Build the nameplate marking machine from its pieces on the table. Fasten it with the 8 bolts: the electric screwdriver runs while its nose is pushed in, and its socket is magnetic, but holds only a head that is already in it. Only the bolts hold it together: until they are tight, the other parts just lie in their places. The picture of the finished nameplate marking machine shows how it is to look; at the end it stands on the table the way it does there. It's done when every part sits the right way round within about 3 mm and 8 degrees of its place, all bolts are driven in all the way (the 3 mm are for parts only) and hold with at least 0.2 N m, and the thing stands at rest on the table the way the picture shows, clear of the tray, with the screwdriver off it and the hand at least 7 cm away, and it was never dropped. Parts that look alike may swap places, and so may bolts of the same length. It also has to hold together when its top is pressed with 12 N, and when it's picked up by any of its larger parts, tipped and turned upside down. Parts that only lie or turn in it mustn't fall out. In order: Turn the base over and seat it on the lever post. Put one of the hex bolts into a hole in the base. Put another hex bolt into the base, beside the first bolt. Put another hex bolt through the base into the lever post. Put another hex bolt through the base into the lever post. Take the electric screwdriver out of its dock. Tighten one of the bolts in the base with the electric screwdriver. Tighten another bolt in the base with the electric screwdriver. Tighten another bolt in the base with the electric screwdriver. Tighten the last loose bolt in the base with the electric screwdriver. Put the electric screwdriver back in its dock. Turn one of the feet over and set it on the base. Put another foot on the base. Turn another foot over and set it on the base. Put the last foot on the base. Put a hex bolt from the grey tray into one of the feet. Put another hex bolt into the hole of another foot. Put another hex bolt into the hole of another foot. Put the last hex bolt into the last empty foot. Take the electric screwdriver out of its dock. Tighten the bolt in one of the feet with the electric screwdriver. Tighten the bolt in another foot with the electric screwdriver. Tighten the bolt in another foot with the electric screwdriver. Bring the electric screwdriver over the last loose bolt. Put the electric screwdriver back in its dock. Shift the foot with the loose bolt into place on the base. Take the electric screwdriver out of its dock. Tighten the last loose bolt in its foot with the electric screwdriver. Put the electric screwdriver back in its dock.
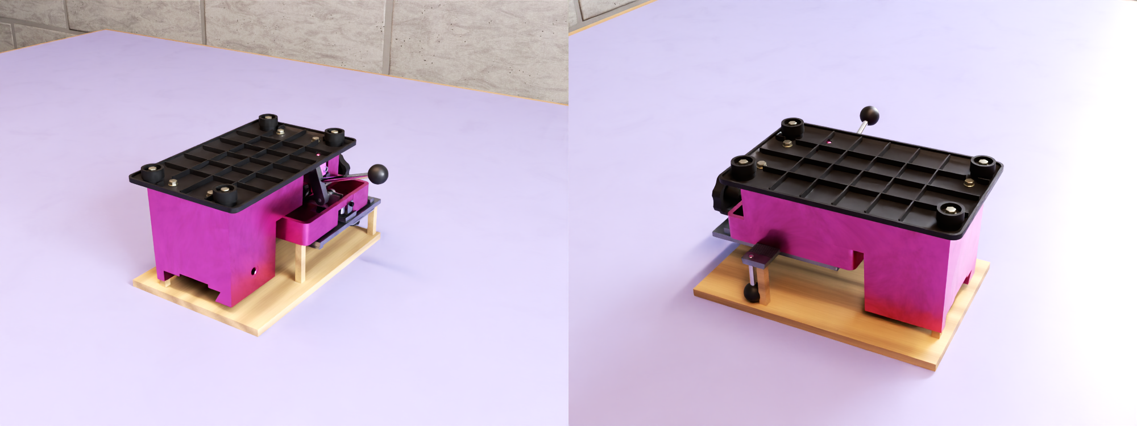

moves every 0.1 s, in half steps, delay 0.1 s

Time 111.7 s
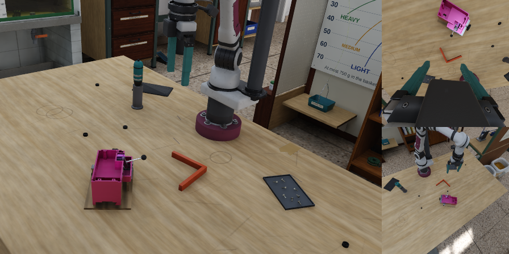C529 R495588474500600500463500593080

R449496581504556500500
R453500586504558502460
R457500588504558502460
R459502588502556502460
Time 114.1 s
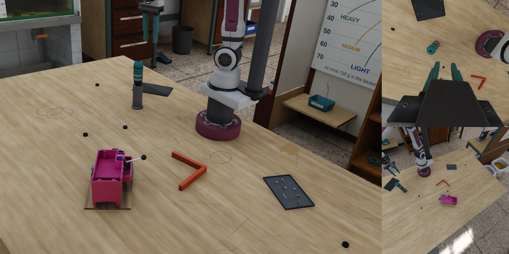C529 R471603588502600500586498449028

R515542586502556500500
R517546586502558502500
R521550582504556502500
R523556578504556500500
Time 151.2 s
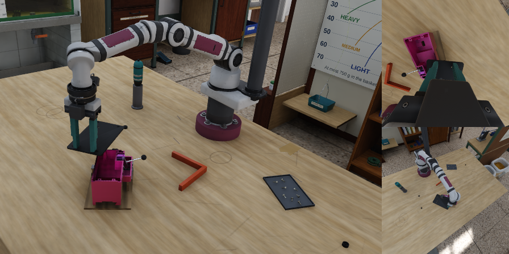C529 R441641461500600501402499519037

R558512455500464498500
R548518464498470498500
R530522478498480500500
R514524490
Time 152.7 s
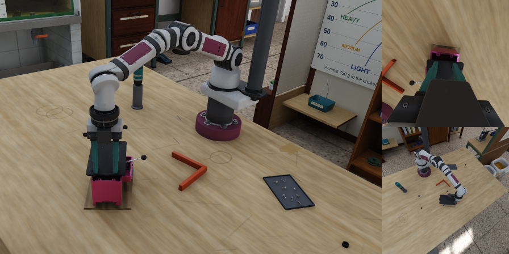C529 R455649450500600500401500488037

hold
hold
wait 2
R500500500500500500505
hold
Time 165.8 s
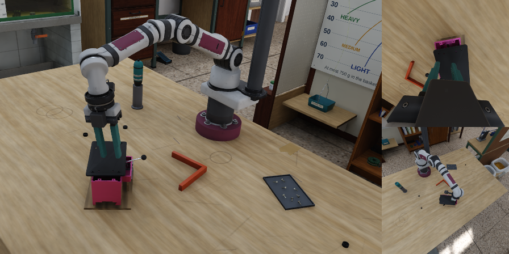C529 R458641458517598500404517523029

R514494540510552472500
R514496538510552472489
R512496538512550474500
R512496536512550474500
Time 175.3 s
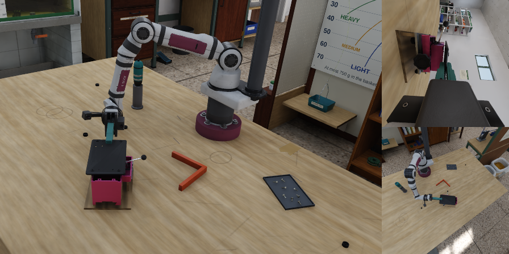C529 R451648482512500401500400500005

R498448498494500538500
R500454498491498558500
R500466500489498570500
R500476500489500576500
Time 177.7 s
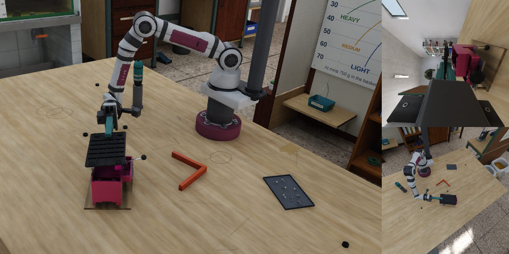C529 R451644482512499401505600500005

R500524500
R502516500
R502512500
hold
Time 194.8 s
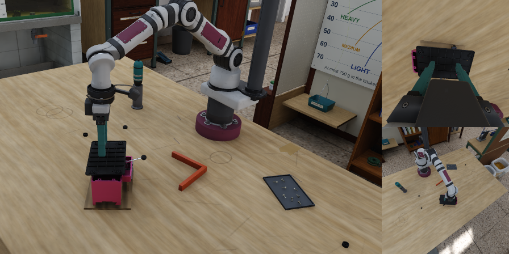C529 R450643467500600500488500599054

R500528498498500494500
R500526500
R500522502
R500516500
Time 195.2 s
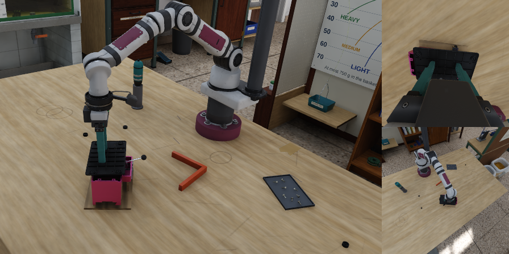C529 R450649467504600499488501599054

R500508500
hold
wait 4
R500504500500500500460
R500504500500500500460
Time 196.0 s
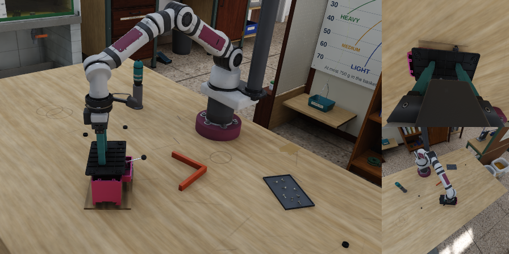C529 R450650467504600499488502599054

R500504500502500500460
R502504502502500500490
R502504502500500500490
R500504500500500500490
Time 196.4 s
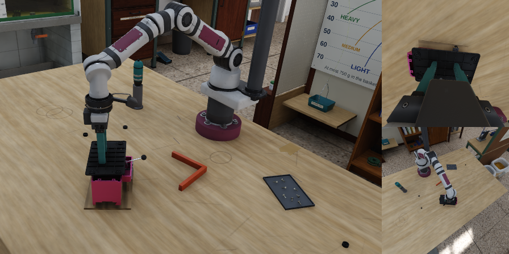C529 R450650467504600499488502599044

R500504500
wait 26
R500500502
R502492502
R494478504
R478464508
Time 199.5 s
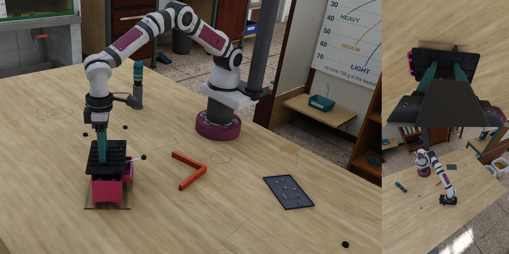C529 R450648467503600499488502599044

R456462516500502502500
R436470523502504504500
R426480527
R434492523500502504500
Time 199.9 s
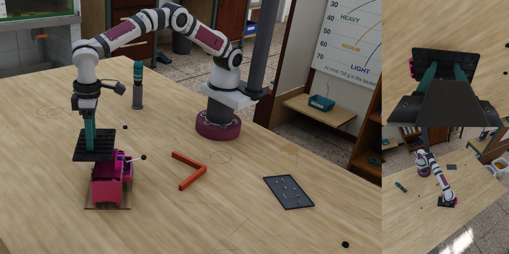C529 R440641471502600499490501599044

R448500517500502504500
R464506512
R476510506
R486512502500500502500
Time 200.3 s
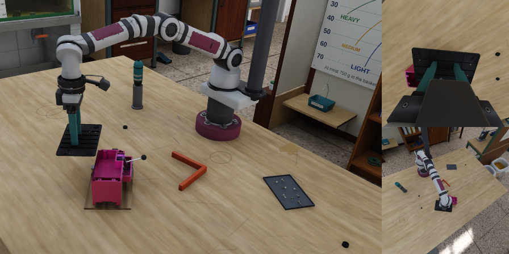C529 R430642475501600500491501600044

R494510500
hold
R500500500
hold
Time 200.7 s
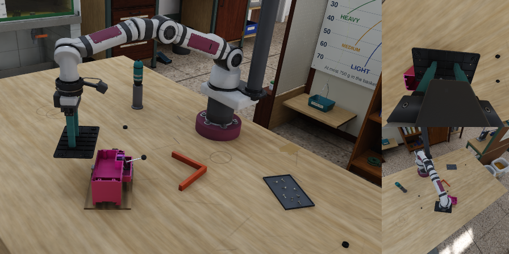C529 R429643475500600500491500600044

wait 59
R502500498
R512500494
R526500486
R544500474
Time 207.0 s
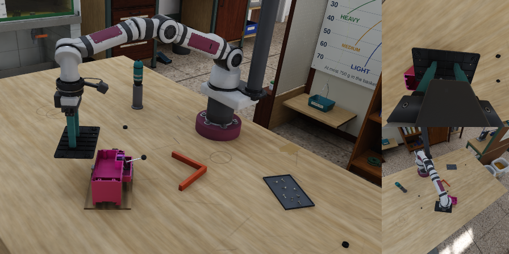C529 R430643475500600500491500600044

R560500463
R572504457502500500500
R574506455
R564510461
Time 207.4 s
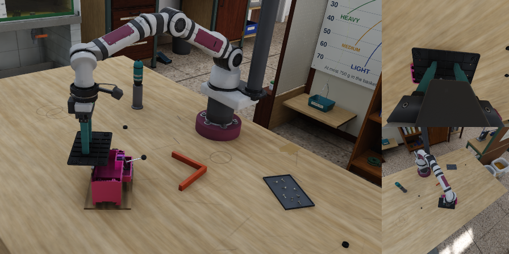C529 R441644467499600500491500600044

R548512470
R528516484
R516518494
R506514498
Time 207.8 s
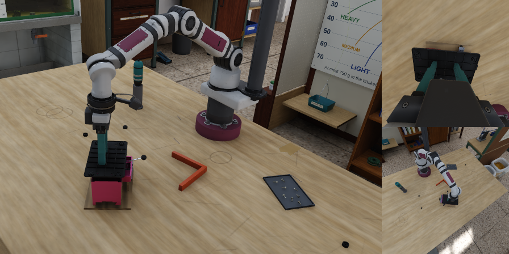C529 R452646461500600501491499600044

R502510500
R500508500
R500506500
hold
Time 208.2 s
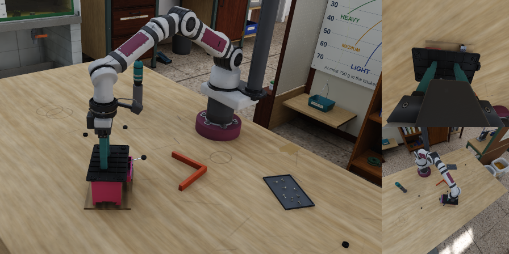C529 R453649461500600500491500600044

R500502500
R498502500
R498502498
R500502498
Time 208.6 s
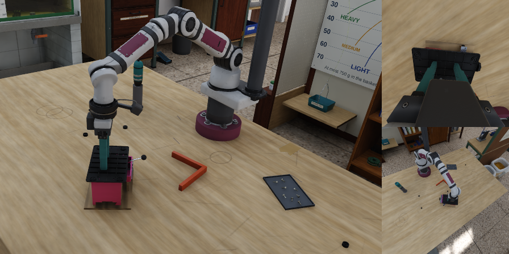C529 R452650461500600500491500600044

R502500498
R504500500
R504502502
R502502504
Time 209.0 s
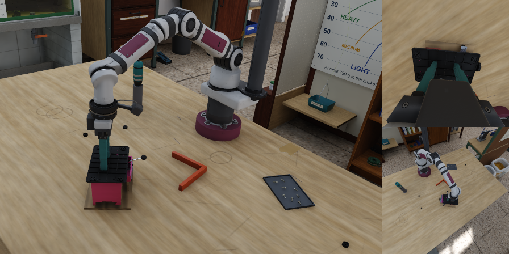C529 R453650461499600501491499600044

R500502504
R498502502
R498502500
R498502498
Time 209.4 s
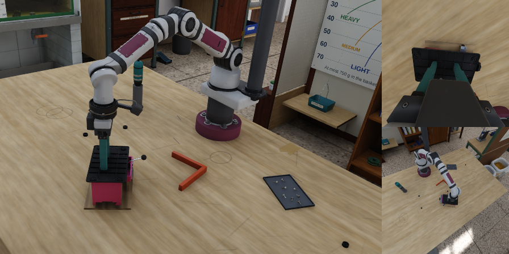C529 R453650461500600500491500600044

R498502496
R500502496
hold
R502502498
R502504500
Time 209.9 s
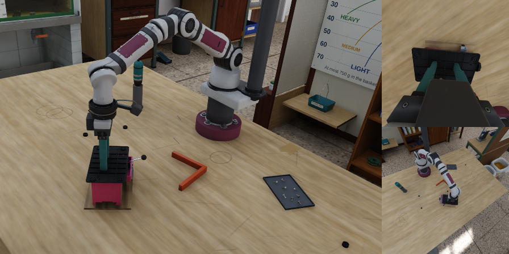C529 R453650460500600501491499600044

hold
R500504502
hold
R500504500
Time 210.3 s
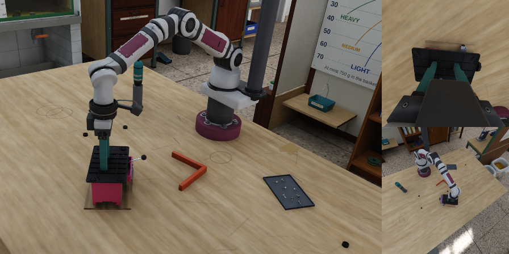C529 R453650461500600500491500600044

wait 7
R500502500
R502500500502500500514
R502500500502500500510
hold
hold
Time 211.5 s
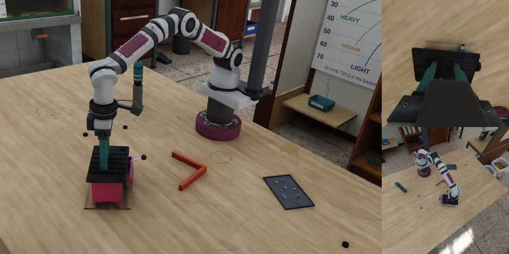C529 R453650461500600501491499600044

hold
hold
hold
hold
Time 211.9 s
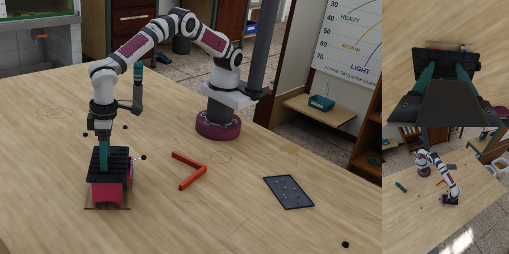C529 R453650461500600501491499600054

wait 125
R500496500
R500486500
R512476500498496500500
R536468500498486500500
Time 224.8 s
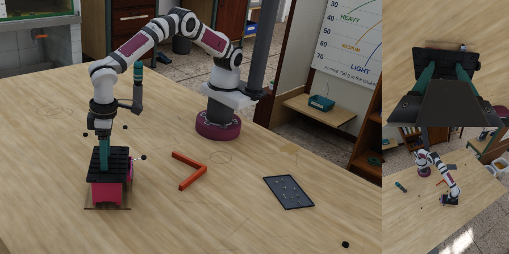C529 R453649461500600501491499600054

R562470499498476502500
R586478499498468502500
R600486499498464500470
R608490499498462500500
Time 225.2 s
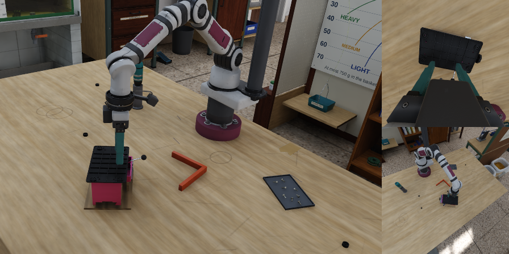C529 R465643460498600499476501597054

R608494497498462500500
R608498499500462500500
R610504499500460500500
R610506499498460500500
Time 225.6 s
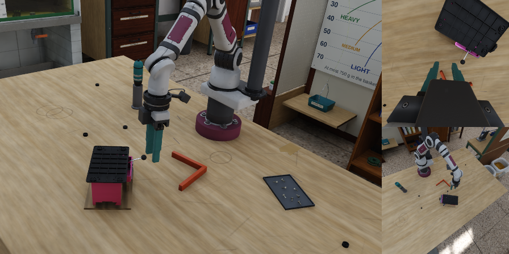C529 R487641460497600496450502587026

R612506499498462500500
R614506497498462498500
R612508497498460498500
R610512497498460500500
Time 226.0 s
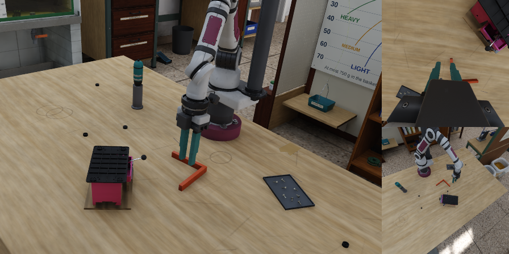C529 R510643459497600494428502569024

R608512499498462500500
R608512501498462500500
R608512503496460498500
R608514503496460498500
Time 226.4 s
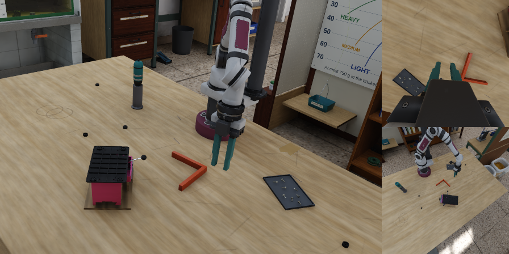C529 R533645459497600492411501546024

R606516499498462500500
R606518495498462500500
R608522493498462498500
R608524495498462498500
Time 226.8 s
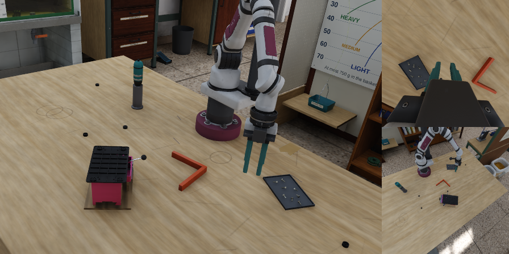C529 R555648459498599489402501520024

R604526497498462500500
R598528497496464500500
R590530497496468498500
R574530499498474498500
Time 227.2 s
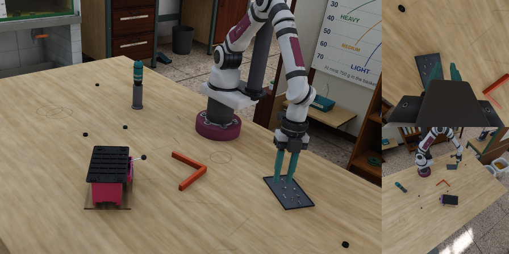C529 R576654458500599488400499493024

R554528501498480498500
R534524500498488498500
R520520498498492498500
R510514500
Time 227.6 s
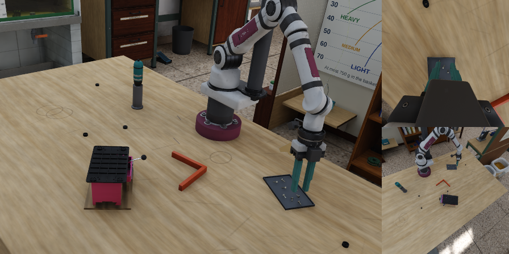C529 R588659457502599487402499479024

R504510500
hold
hold
hold
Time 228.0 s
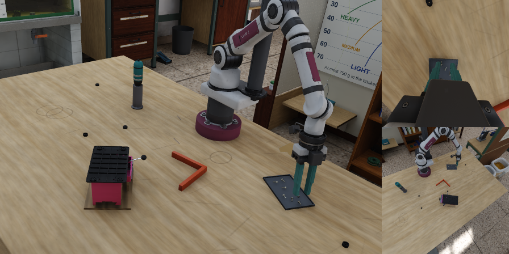C529 R589662457503599486403500477024

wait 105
R500496500
R500486502
R494484508504496502500
R480496528510490504500
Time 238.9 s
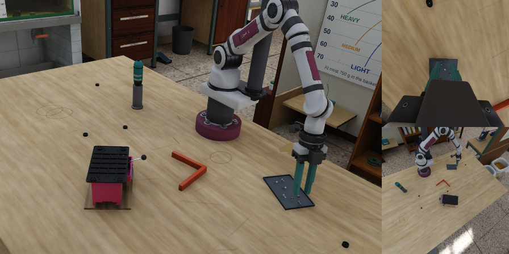C529 R589660457503599486403500477024

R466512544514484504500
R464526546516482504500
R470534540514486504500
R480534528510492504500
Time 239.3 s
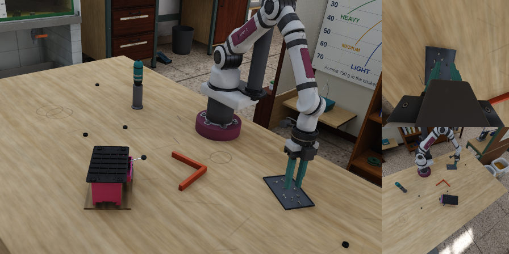C529 R584662465502600495406500467024

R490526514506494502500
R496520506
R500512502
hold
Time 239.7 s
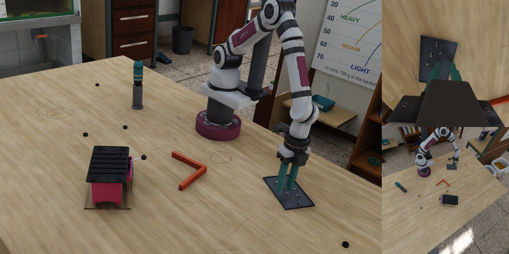C529 R581668469500600500407500463024

hold
R500500500
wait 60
R500498502
R500492508500496500500
R502486518498490500500
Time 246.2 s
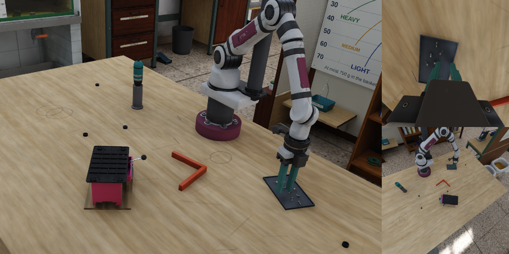C529 R581668469500600500407500463024

R506484540494480498500
R507486560492470496500
R509494566492468494500
R509502562494470494500
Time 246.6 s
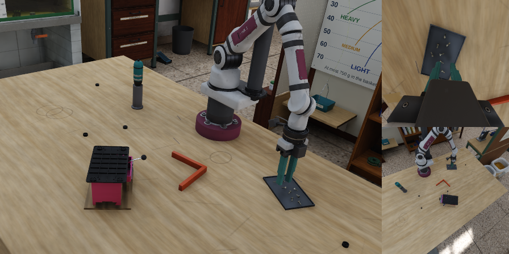C529 R582666477502600496413500450024

R506508546496476496500
R502512530498484498500
R502512516498492498500
R502510508500496498500
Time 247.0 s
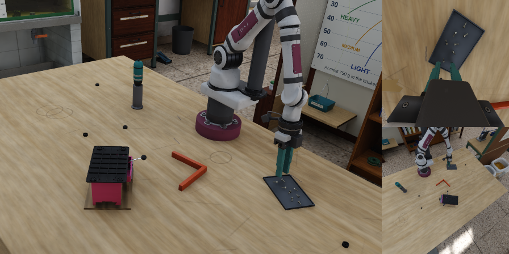C529 R583667487506600492423500436024

R502506504
hold
hold
hold
hold
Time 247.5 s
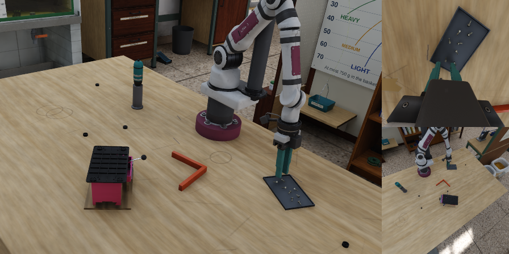C529 R584668488507599492425500434024

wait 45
R498502500506498500486
R498506502522498498500
R500506504532498494500
R502506500522500494500
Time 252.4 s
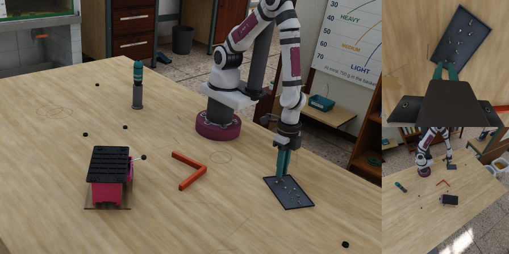C529 R583669488507600499425505434010

R500508498
R498510498
R500508496500500500500
R500506498
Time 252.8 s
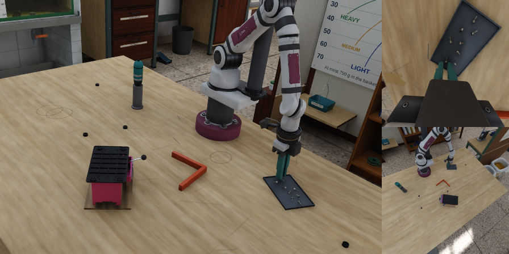C529 R583670488510599509425514435010

R500506500
hold
R500504500
R500504500
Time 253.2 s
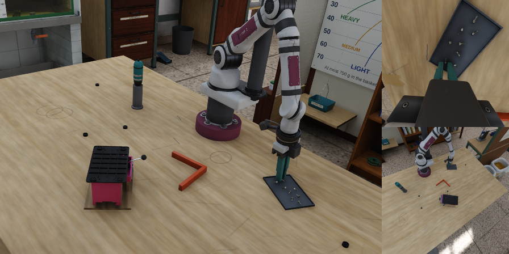C529 R583672488510599509425514435010

R500504500500500500490
hold
hold
hold
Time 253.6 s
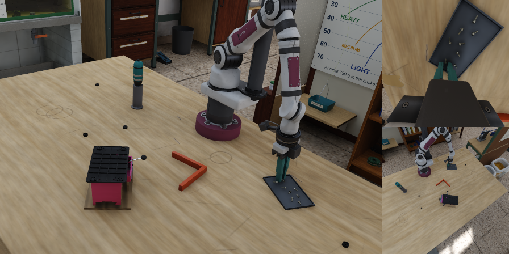C529 R583672488510599509425514435006

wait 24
R500498500
R500488500
R496474500502504500500
R480458498508516498500
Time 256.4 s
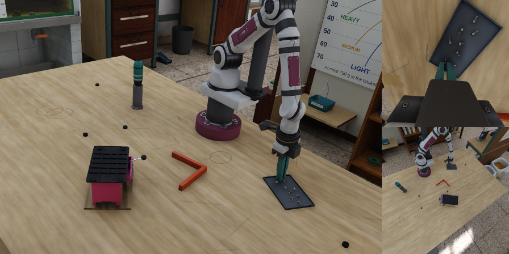C529 R583671488510599509425514435006

R464448496516530496500
R452452494522542496500
R444460493524550494500
R438468493524552494500
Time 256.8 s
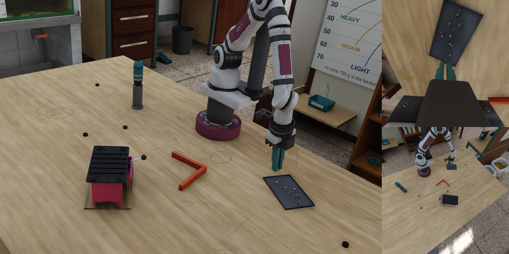C529 R577661487516598516415521452006

R436472493524552492500
R434476495526552490500
R434478495524552490500
R436480495524552490500
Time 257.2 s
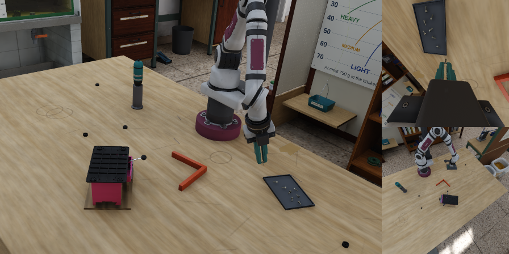C529 R564655486530592524406533492006

R436480495522554488500
R436480493522554486500
R438480493520552486500
R438482493520552484500
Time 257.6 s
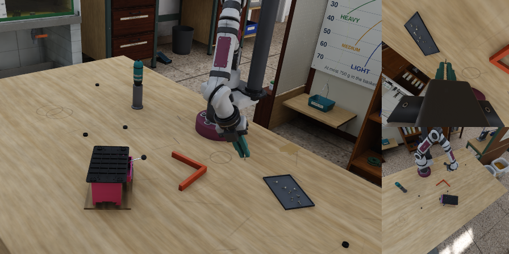C529 R550650485548585523415540534006

R436484493518552484500
R434486495518554482500
R436488497516554482500
R436486497514554480500
